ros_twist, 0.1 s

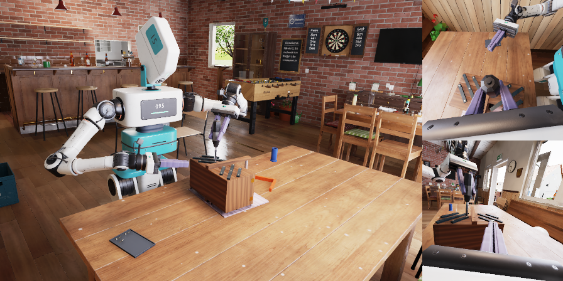R 461 -67 997, 43 90 -11, 90 -43 0, 2. L 417 135 1069, 15 -56 -82, -97 -26 0, 34. Base. Camera 1385 -744 1457, -72 63 -30, 65 76 4

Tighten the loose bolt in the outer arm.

right_twist: {linear: {x: 0.000, y: 0.000, z: 0.000}, angular: {x: 0.00, y: 0.00, z: 0.00}}
right_gripper: {position: 0.000}
left_twist: {linear: {x: 0.000, y: 0.000, z: -0.016}, angular: {x: 0.00, y: 0.00, z: 0.00}}
left_gripper: {position: 0.024}
cmd_vel: {linear: {x: 0.000, y: 0.000}, angular: {z: 0.00}}
